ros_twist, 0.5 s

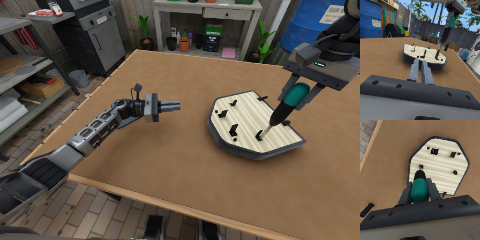R 408 -265 242, -1 1 -100, 72 69 0, 35. L 503 43 111, 17 -99 0, -99 -17 -1, 9. Base. Head 4 50. Camera 117 5 487, 64 4 -77, 7 -100 0

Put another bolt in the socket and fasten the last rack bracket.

right_twist: {linear: {x: 0.000, y: 0.001, z: -0.022}, angular: {x: 0.00, y: 0.00, z: 0.00}}
right_gripper: {position: 0.025}
left_twist: {linear: {x: 0.000, y: 0.000, z: 0.000}, angular: {x: 0.00, y: 0.00, z: 0.00}}
left_gripper: {position: 0.010}
cmd_vel: {linear: {x: 0.000, y: 0.000}, angular: {z: 0.000}}
head: {pan: 0.00, tilt: 0.00}
